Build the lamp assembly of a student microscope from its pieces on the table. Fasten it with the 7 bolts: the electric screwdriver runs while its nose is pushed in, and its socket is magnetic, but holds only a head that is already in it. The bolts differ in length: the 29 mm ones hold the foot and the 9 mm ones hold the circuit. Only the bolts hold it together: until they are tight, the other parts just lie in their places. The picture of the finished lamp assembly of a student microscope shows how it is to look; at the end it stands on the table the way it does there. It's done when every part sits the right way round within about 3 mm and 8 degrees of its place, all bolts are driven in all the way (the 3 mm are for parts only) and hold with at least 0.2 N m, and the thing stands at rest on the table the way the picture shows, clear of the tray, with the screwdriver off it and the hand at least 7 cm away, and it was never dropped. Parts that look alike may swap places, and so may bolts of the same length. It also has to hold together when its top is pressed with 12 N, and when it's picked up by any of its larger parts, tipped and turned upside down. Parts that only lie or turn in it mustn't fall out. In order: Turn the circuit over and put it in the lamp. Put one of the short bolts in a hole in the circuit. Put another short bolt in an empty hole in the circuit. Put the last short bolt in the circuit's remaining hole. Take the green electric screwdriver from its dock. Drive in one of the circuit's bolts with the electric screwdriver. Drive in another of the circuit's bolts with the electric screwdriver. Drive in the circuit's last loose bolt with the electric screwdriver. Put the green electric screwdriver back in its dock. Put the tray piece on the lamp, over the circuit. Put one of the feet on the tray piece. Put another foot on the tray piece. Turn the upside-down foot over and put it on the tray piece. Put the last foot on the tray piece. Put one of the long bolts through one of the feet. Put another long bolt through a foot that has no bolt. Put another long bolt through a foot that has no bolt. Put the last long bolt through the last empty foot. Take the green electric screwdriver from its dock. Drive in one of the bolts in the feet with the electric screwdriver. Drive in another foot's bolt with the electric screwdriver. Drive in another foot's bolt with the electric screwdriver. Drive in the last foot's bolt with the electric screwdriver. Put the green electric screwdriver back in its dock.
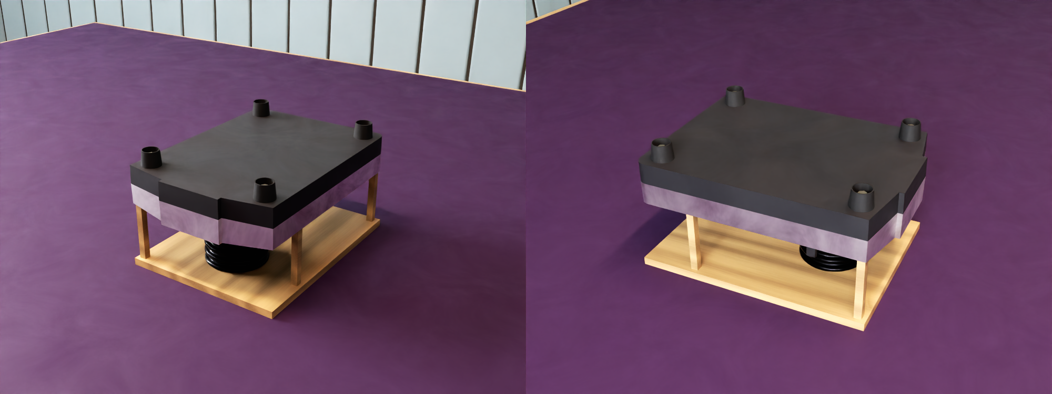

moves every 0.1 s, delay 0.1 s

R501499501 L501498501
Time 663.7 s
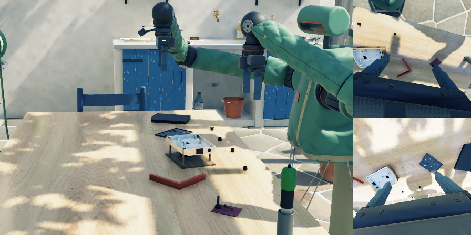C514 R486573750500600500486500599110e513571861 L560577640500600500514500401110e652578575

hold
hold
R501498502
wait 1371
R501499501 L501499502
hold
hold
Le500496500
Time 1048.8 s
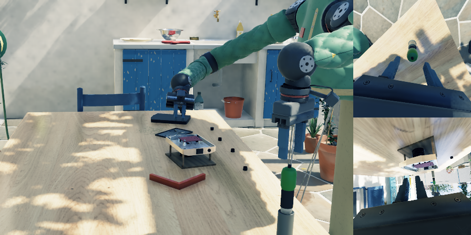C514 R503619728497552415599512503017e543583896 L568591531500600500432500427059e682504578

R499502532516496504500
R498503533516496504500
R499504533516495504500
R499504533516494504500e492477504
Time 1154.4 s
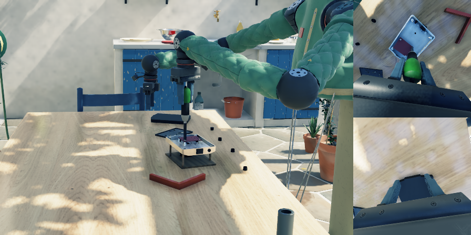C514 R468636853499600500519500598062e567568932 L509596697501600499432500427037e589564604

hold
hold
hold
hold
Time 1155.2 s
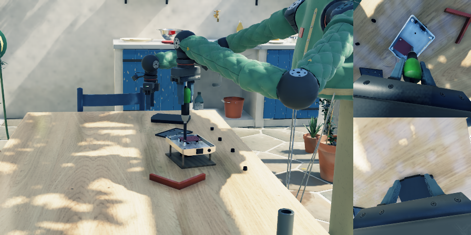C514 R468636853499600500519500598062e567568932 L509596697501600499432500427037e589564604

L501505500
hold
hold
hold
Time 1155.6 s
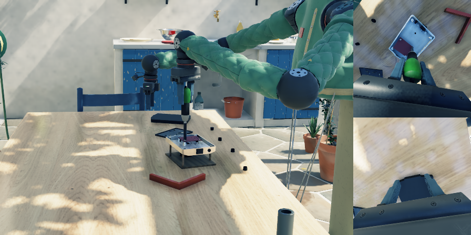C514 R468636853499600500519500598062e567567932 L509596697501600499432500427037e589564604

hold
hold
Le504544518
hold
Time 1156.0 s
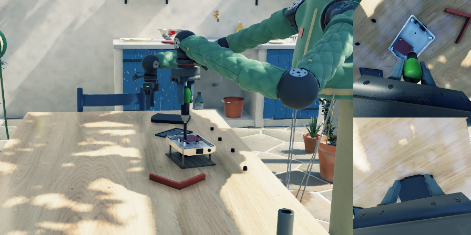C514 R468636853499600500519500598062e567568932 L509596697501600499432500427037e589564604

L501505500
hold
L501504499
hold
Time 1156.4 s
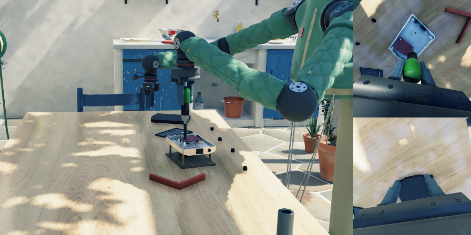C514 R468636853499600500519500598062e567567932 L508597698501600499432500427037e590574608

hold
hold
L501504499
hold
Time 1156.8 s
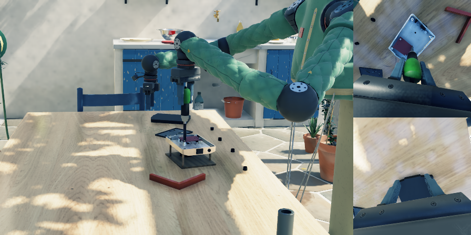C514 R468636853499600500519500598062e567567932 L508597697500600499432499427037e590574608

hold
hold
L502504499
hold
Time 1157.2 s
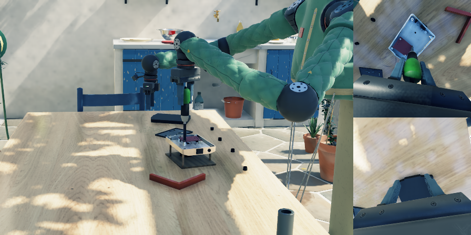C514 R468636853499600500519500598062e567567932 L508597697500600499432499427037e590574608

hold
hold
L501504500
hold
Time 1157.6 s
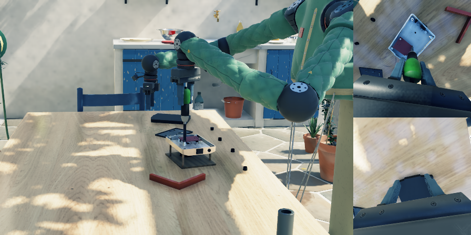C514 R468636853499600500519500598062e567567932 L508597697500600499432499427037e591574607

hold
L502504499
Le501512505
hold
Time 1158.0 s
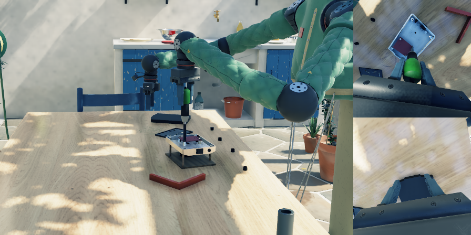C514 R468636853499600500519500598062e567567932 L508597697500600499432499427037e590574608

hold
hold
hold
hold
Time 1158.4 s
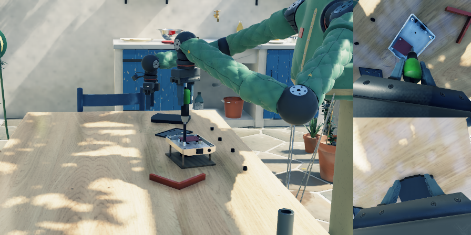C514 R468636853499600500519500598062e567568932 L508597697500600499432499427037e591577608

hold
hold
L502504499
hold
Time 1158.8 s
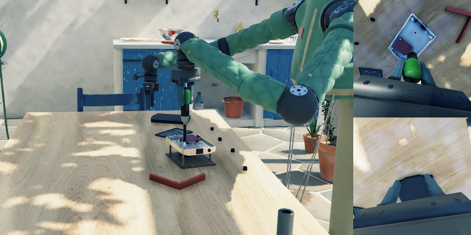C514 R468636853499600500519500598062e567568932 L508598697500600499432499427037e591577608

L501504500
L501504500
hold
L502504499
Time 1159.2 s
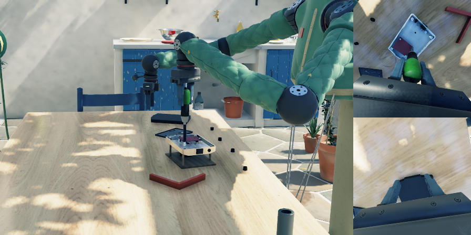C514 R468636853499600500519500598062e567568932 L508598698500600499432499427037e591577609

hold
L502505499
hold
L501504500
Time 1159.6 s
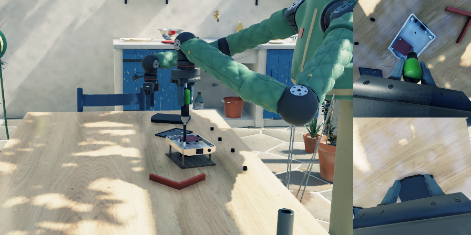C514 R468636853499600500519500598062e567568932 L508598697500600499433499426037e591577608

L501504500500502500500
hold
hold
hold
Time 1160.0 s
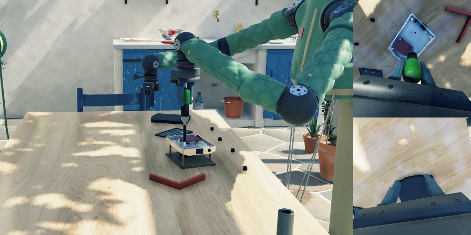C514 R468636853499600500519500598062e567568932 L508598698500600499432499427037e591577609

Le501510505
hold
hold
hold
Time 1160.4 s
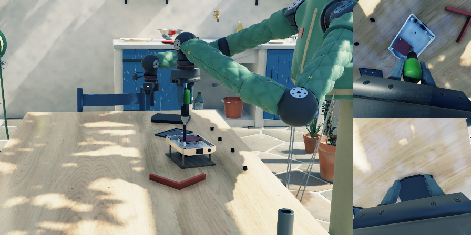C514 R468636853499600500519500598062e567567932 L508598697500600499432499427037e591578609

hold
L501503499e498495498
L501501499e497490496
L501498499e496489497
L502496500e496489497
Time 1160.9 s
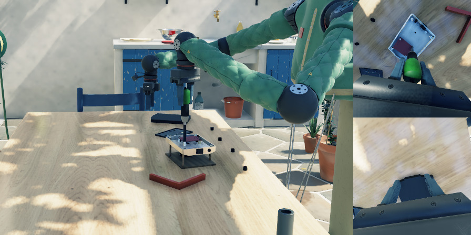C514 R468636853499600500519500598062e567568932 L508597697500600499432500427037e591576608

L502495500e496489497
L502495500e496489497
L502494500e495488498
hold
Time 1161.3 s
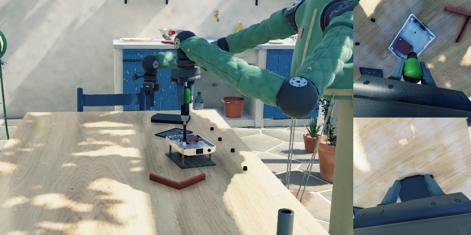C514 R468636853499600500519500598062e567568932 L508596697500600499432499427037e590570606

L501496499
hold
hold
hold
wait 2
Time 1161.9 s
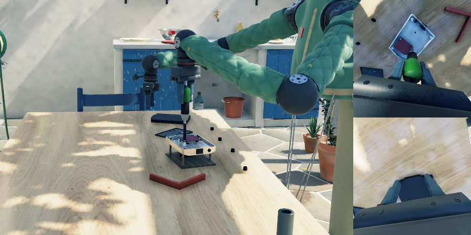C514 R468636853499600500519500598062e567567932 L508596698500600499432499427037e590568605

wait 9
L502495499e496494500
L501492499e494488498
L501489500e493486499
L500487503e490488502
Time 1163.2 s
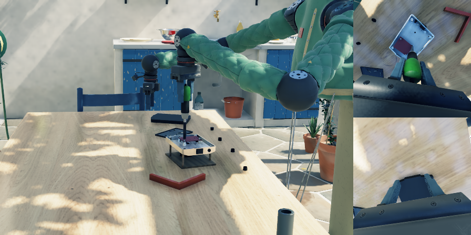C514 R468636853499600500519500598062e567567932 L508594697500600499432499427037e589565604

L497489509
L495493515e481492509
L493499520e478488510
L492503521
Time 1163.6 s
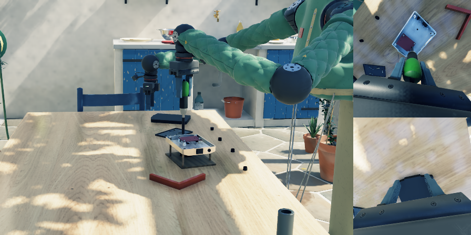C514 R468636853499600500519500598062e567568932 L506591703500600499432499427037e585561605

L495504517
L498502510
L500499504
L501498500
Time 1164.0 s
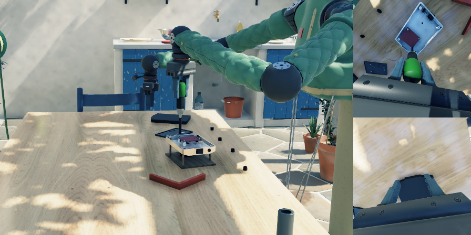C514 R468636853499600500519500598062e567568932 L504593709500600499432499427037e579560609

hold
hold
hold
hold
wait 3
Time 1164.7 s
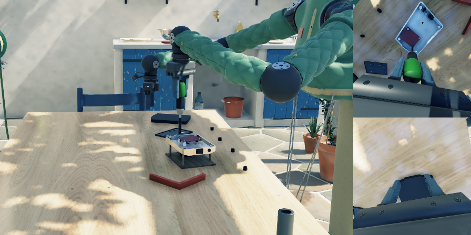C514 R468636853499600500519500598062e567568932 L504593709500600499432499427037e578560610

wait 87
L501500499
L501503498500499500500
L502504498
L502504499
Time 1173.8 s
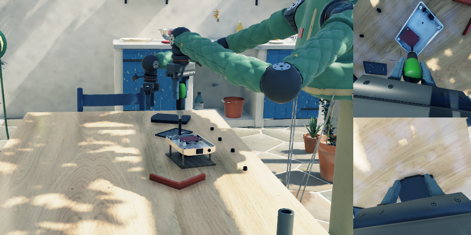C514 R468636853499600500519500598062e567568932 L504595709500600499432499427037e579561610

L501504500
L501504500
L501504499
L501503499
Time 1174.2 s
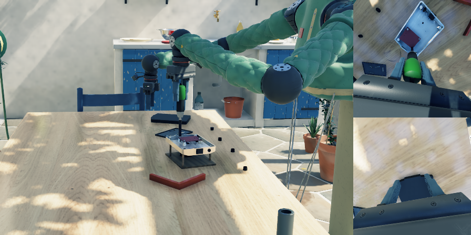C514 R468636853499600500519500598062e567568932 L504596709500600499432499427037e579561610

L501503499
hold
L501503499
hold
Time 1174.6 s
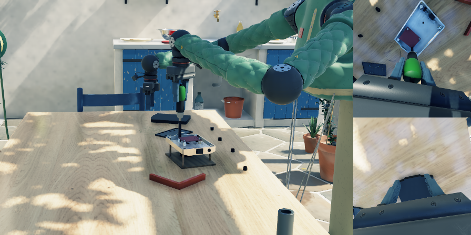C514 R468636853499600500519500598062e567568932 L504597709500600499432499427037e579562610

hold
L501503499
hold
hold
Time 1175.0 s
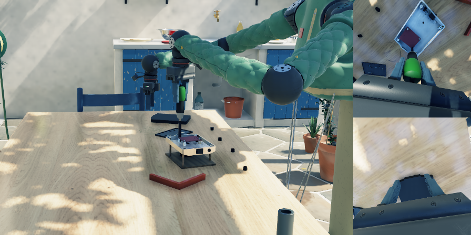C514 R468636853499600500519500598062e567568932 L504597709500600499432499426037e579562610

L501503500
hold
L501503499
hold
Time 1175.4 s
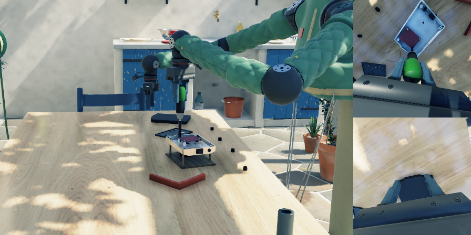C514 R468636853499600500519500598062e567568932 L504597709500600499432499427037e579562610

L502503499
hold
L501504499
hold
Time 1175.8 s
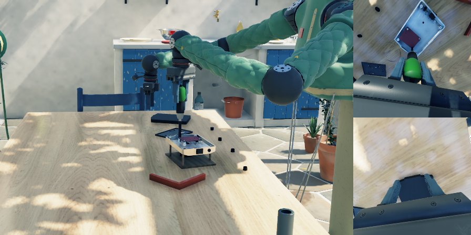C514 R468636853499600500519500598062e567568932 L504597709500600499432499427037e579562610

hold
hold
hold
hold
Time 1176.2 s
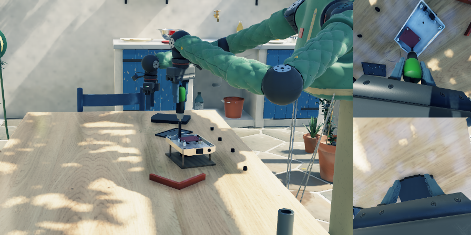C514 R468636853499600500519500598062e567568932 L504598709500600499432499427037e579562610

hold
hold
hold
hold
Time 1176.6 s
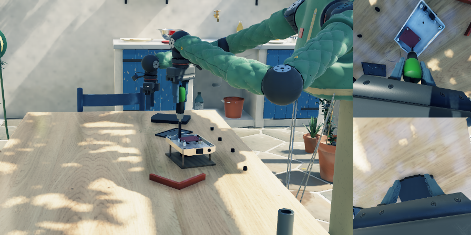C514 R468636853499600500519500598062e567568932 L504598709500600499432499427037e579562610

L502504499
hold
hold
hold
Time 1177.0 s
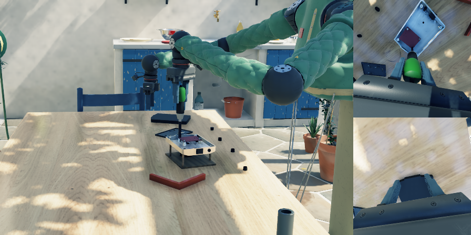C514 R468636853499600500519500598062e567568932 L504598709500600499433499426037e580562610

hold
hold
hold
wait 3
Le505552522
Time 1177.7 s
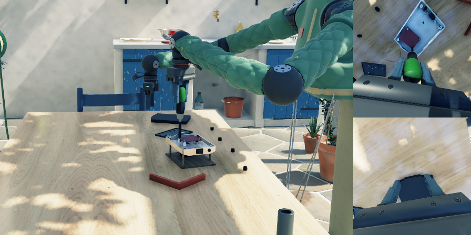C514 R468636853499600500519500598062e567568932 L504598709500600499432499426037e580562610

hold
hold
L501504499
L501503500e498499501
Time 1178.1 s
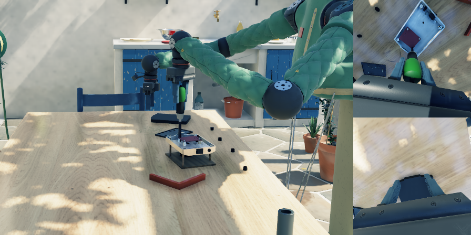C514 R468636853499600500519500598062e567567932 L504598709500600499432499426036e581574614

L501502500e497494499
L501500499e496491497
L501497500e495489497
L501495500e496489497
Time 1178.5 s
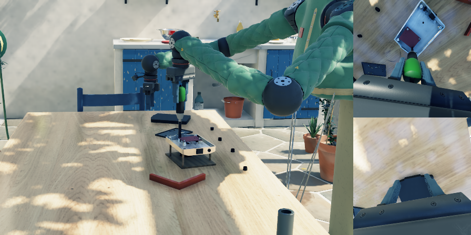C514 R468636853499600500519500598062e567567932 L504597709500600499432499426036e581571613

L502495500e496488498
L502494499e496488497
L502493499e496489498
hold
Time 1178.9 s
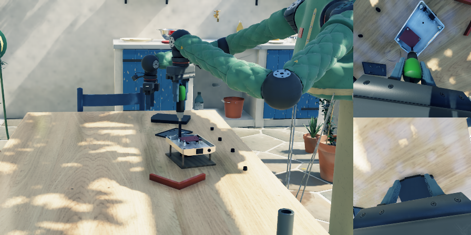C514 R468636853499600500519500598062e567567932 L504596709500600499432499426036e580566611

hold
hold
hold
hold
hold
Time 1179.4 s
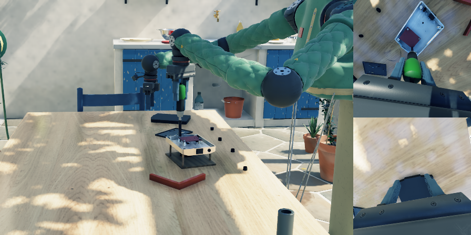C514 R468636853499600500519500598062e567567932 L504596709500600499432499427036e580564611

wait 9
L501496500
L501494500
L502491499
L503487499e496490499
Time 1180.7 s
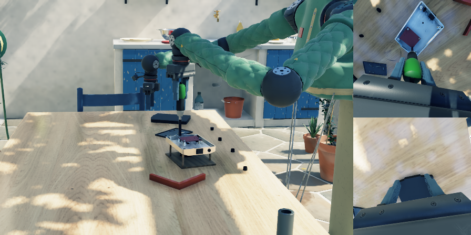C514 R468636853499600500519500598062e567567932 L504595709500600499432499427036e579564611

L507486498e497480494
L513488496e502481491
L521494494
L528499492
